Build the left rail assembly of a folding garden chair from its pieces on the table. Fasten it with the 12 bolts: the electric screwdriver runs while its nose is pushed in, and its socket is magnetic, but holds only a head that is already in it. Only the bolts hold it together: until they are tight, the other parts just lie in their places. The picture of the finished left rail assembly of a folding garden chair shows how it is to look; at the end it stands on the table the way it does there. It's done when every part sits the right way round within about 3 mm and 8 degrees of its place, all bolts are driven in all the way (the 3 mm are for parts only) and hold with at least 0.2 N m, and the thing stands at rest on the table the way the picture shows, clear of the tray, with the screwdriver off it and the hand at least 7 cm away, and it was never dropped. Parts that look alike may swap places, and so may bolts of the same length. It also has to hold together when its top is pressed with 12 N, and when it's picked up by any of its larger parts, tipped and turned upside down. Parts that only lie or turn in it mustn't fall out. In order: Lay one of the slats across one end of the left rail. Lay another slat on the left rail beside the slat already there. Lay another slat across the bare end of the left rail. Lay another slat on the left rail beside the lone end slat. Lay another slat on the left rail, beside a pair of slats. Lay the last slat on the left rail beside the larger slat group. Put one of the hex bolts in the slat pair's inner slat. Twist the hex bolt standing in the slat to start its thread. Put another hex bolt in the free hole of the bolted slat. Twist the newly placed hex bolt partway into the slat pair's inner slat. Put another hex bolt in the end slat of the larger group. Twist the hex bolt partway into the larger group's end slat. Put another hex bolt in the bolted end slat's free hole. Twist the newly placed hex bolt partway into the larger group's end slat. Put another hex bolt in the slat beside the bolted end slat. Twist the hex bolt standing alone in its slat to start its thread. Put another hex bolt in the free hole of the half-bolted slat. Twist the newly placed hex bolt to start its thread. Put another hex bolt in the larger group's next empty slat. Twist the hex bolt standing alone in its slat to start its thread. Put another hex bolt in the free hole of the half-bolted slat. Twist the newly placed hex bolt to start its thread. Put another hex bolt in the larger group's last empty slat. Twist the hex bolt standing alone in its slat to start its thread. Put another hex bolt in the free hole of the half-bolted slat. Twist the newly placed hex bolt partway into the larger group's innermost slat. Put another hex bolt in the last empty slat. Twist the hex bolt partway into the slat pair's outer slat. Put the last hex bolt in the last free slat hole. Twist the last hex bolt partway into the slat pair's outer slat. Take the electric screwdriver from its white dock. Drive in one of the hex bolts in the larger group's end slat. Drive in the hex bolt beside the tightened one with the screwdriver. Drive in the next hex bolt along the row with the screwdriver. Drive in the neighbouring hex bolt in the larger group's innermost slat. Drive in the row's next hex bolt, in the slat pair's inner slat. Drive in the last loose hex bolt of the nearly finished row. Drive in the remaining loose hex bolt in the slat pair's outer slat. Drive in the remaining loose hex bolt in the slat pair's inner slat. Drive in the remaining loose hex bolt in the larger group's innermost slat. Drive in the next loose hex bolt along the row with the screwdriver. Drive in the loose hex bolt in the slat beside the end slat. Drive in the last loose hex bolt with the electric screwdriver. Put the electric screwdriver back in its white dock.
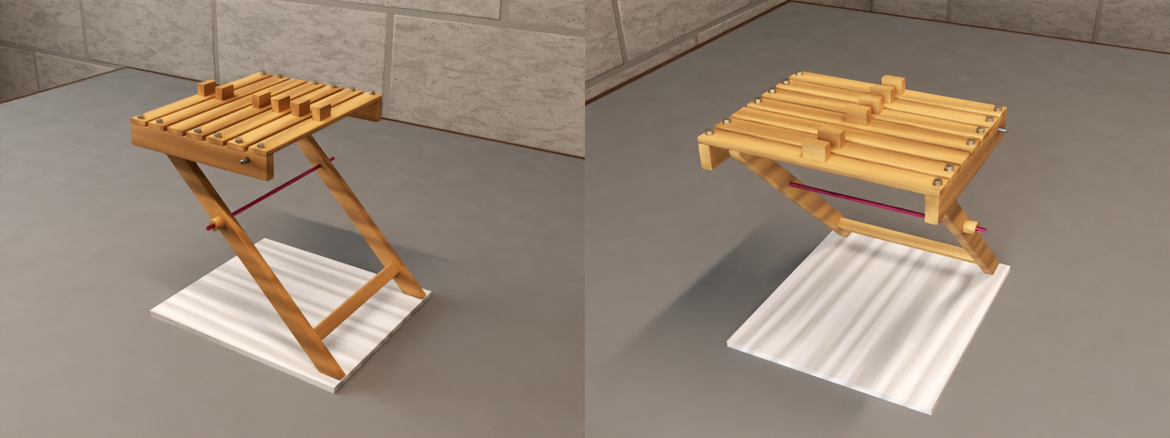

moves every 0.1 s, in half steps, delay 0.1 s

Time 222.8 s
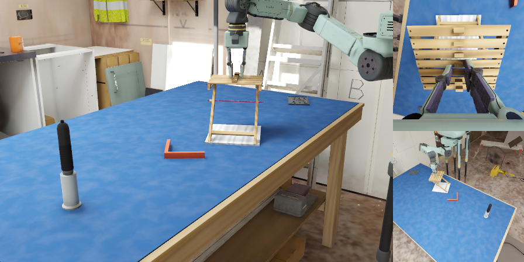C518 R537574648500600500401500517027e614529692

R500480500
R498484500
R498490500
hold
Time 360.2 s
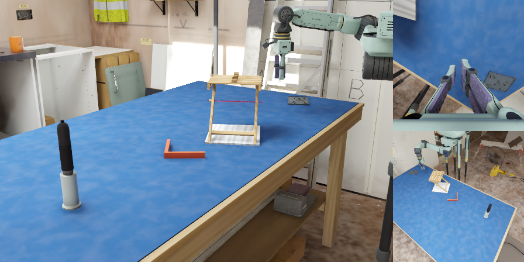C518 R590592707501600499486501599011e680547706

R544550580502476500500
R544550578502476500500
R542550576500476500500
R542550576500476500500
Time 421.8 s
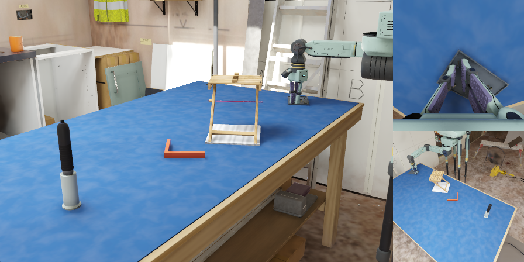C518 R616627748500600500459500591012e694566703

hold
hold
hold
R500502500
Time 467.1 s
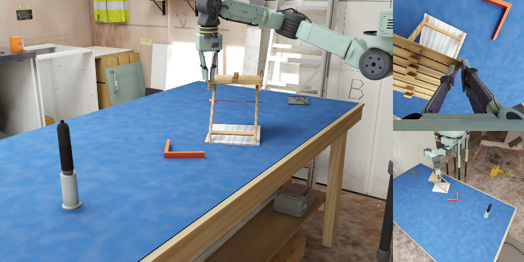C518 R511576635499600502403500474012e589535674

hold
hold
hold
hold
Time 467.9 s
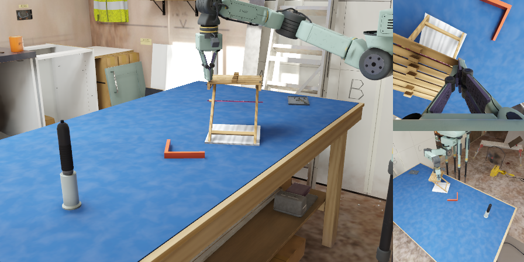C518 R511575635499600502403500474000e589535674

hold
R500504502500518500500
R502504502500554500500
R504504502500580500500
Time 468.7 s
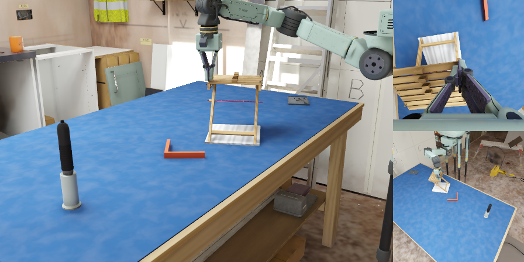C518 R512575635502600502407501537000e590533674

R502504498500590500500
R502504498500590498500
R502504498500590498500
R502504496500590500500
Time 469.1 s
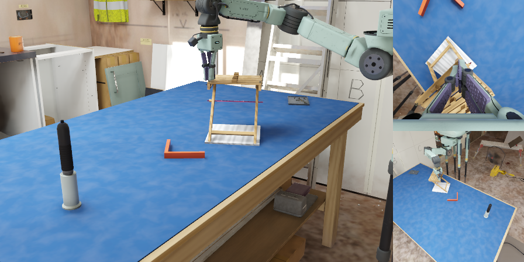C518 R512575635503600501456501590000e591530673

R502506496502590500500
R502506496500590498500
R500506498500590498500
R500502498500570500500
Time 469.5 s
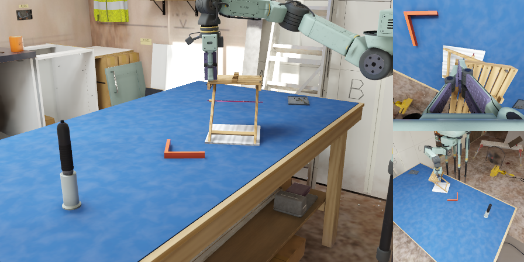C518 R513575634503600500511500599000e591527673

R500498500500538500500
hold
R500498500
R500500500
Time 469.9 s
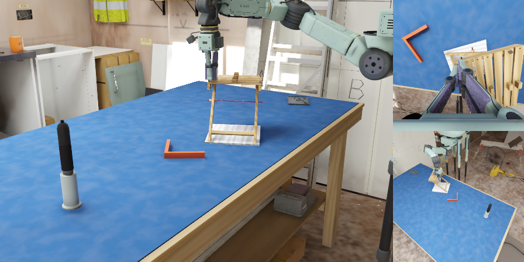C518 R513575634503600499542500591000e592526672

hold
hold
hold
hold
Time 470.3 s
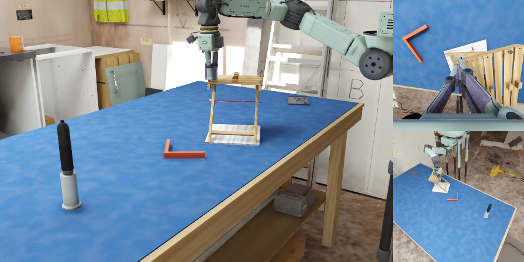C518 R513575634503600499542500591000e592526672

hold
hold
hold
hold
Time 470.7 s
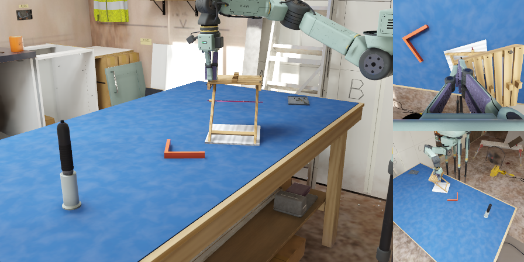C518 R513575634503600499542500591000e592526672

hold
R500500500500500500514
R500500500500500500512
hold
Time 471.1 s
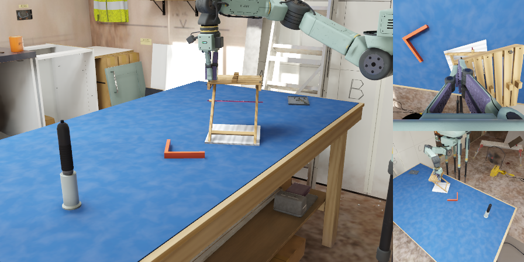C518 R513575634503600499542500591000e592526672

hold
hold
R500496500
R500490500
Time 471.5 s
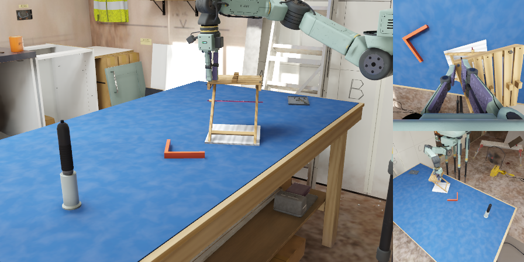C518 R513575634503600499542500591012e592525672

R500484498500496500500
R502484498500490500500
R502486500500476500500
R500490502500464500500
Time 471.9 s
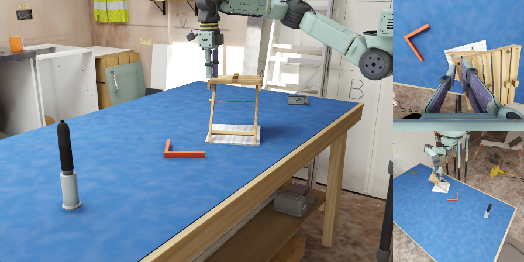C518 R513572633503600499537500593012e592525672

R496494502500448500500
R496498502500438500500
R498500504500432500500
R498500504500430500500
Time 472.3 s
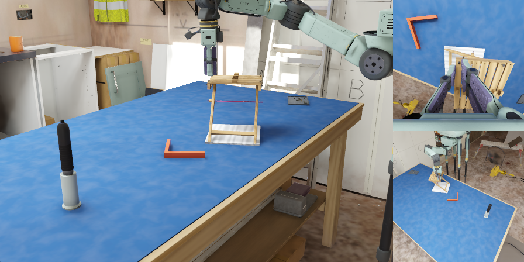C518 R512571634503600499504500600012e591526671

R498500502500428500500
R498502502500430500500
R498502502500430500500
R498500504500430500500
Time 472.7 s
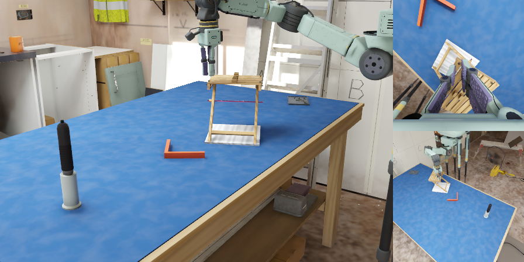C518 R512571634503600501449501586012e590529672

R500498502500428500500
R500500502500428500500
R498500502500430500500
R496500502500430500500
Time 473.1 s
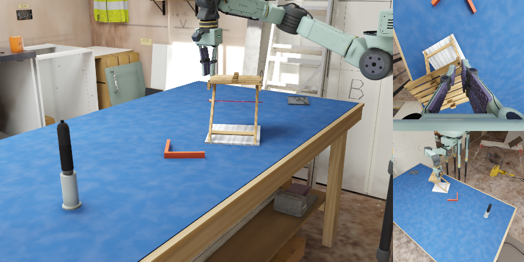C518 R512571635502600502416501554012e589530672

R496500504500430500500
R498500504500430500500
R498500504500436500500
R498500502500446502500
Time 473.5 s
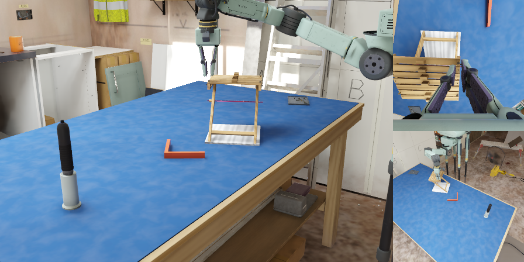C518 R511571636501600502400501506012e589532673

R498500502500460500500
R500502502500474500500
R500502500500486500500
hold
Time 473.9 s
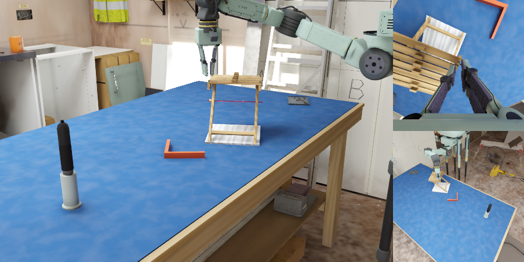C518 R511571636500600502403501475012e589533673

hold
hold
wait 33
R500502500
R500504502
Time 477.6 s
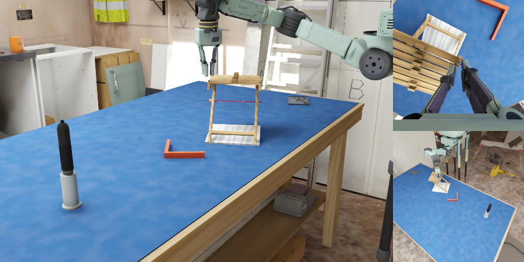C518 R511571636500600502404500473012e589534673

R498508502500502500500
R498510502
R498512500500502500500
R498514500
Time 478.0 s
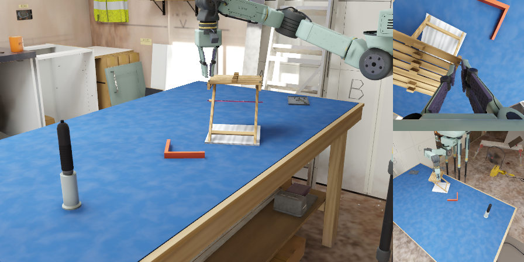C518 R510573636500600502403500474012e589535674

R498512500500502500500
R500510500
R500506500
R500504500
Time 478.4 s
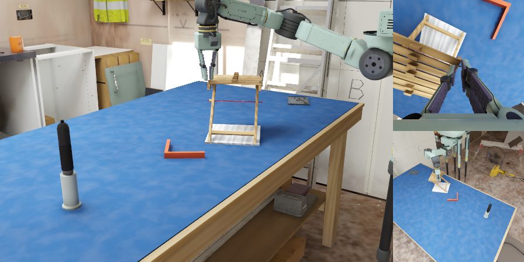C518 R510575636500600502403501475012e589536674

R500502500
hold
hold
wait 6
R500500500500500500488
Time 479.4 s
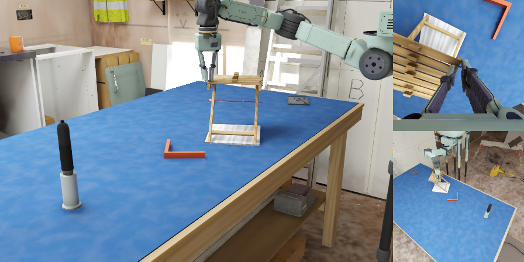C518 R510576636500600502403500475012e589536674

hold
hold
hold
hold
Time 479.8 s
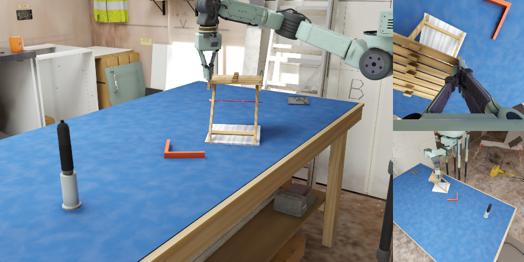C518 R510575636500600502403500475000e589536674

hold
hold
hold
hold
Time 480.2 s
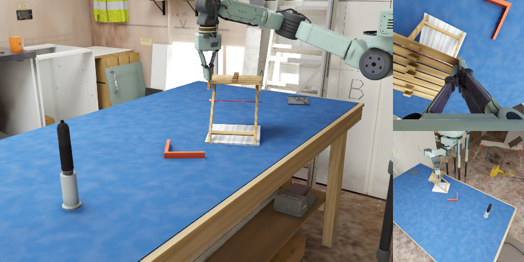C518 R510575636500600502403500475000e589536674

hold
hold
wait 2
R500502500500500500514
R500502500500500500506
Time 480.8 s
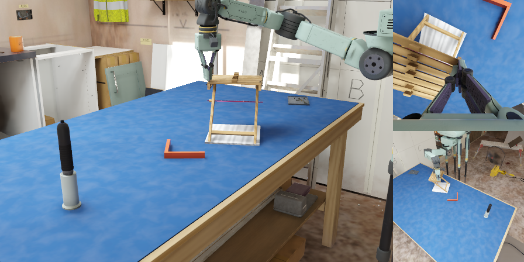C518 R510575636500600502403500475000e589536674

hold
hold
hold
R500498500
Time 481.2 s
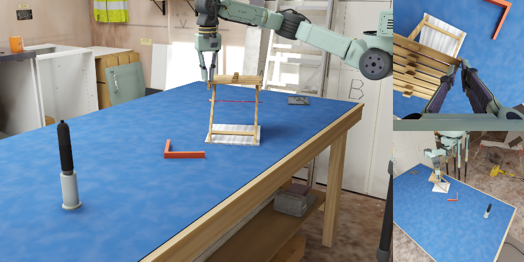C518 R510576636500600502403500475012e589536674

R498496500
R498490500
R500486498
R502484498
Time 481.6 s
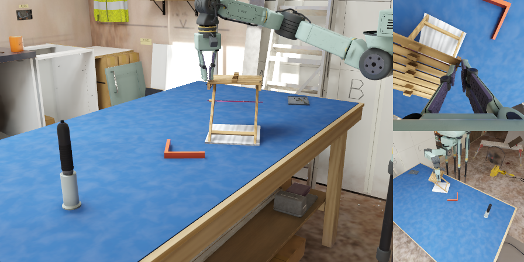C518 R510574636500600502403500475012e589535674

R502484498
R502488500
R502492500502498500500
hold
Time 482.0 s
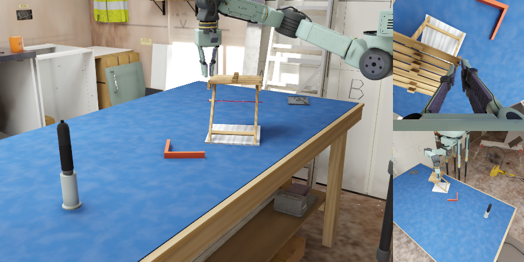C518 R510572636500600502403500475012e589534673

hold
hold
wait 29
R500502500
R500506500
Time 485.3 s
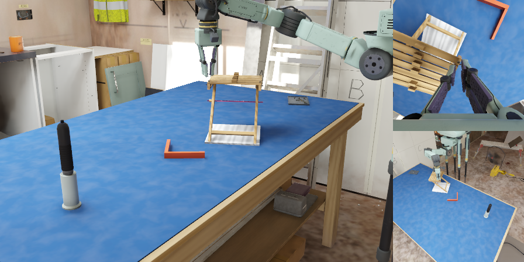C518 R510571636500600503403501474012e589533673

R500510500
R500512500500502502500
R498514502
R498514502
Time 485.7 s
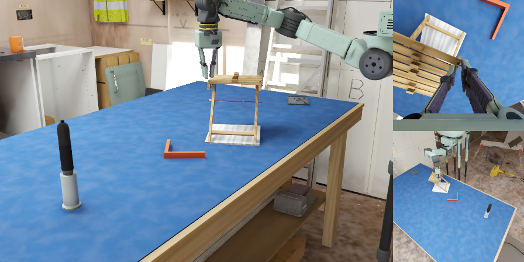C518 R510574636499600503403500475012e589535674

R498512500
R500508500
R502504500
R502504500
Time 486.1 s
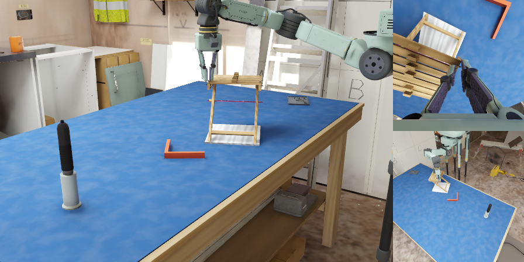C518 R510576636499600503403500475012e589535674

R500502498
hold
hold
hold
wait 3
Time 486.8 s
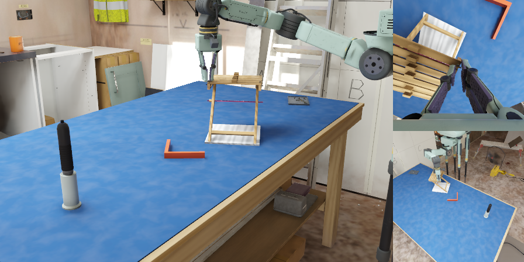C518 R510576636499600503403500475012e589536674

hold
hold
R500500500500500500488
hold
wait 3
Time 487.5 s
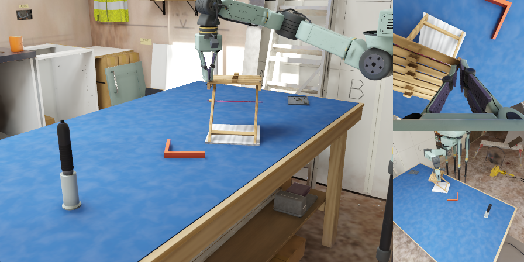C518 R510576636499600503403500475005e589536674

hold
hold
hold
hold
